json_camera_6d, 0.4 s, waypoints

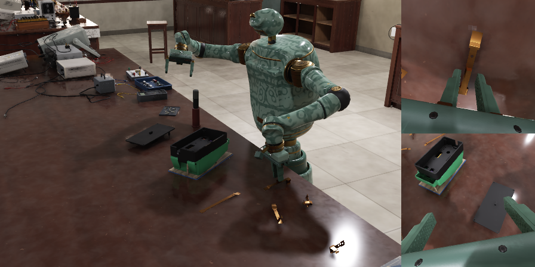R -107 -303 2181, -7 88 -47, -99 -13 -10, 110. L 300 165 1716, 17 89 43, -40 -34 85, 24. Base. Camera 843, -1 -93 -37
{"right": {"position": [-0.107, -0.303, 2.181], "rotation": [0.144, -0.453, -0.880, -0.987, -0.125, -0.097], "gripper": 0.110}, "left": {"position": [0.300, 0.165, 1.716], "rotation": [-0.900, 0.316, -0.301, -0.402, -0.336, 0.852], "gripper": 0.024}, "base": [0.000, 0.000, 0.000]}

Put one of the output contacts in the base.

{"right": {"position": [-0.107, -0.302, 2.181], "rotation": [0.144, -0.453, -0.880, -0.987, -0.125, -0.097], "gripper": 0.110}, "left": {"position": [0.301, 0.178, 1.720], "rotation": [-0.900, 0.314, -0.302, -0.403, -0.335, 0.852], "gripper": 0.024}, "base": [0.000, 0.000, 0.000]}
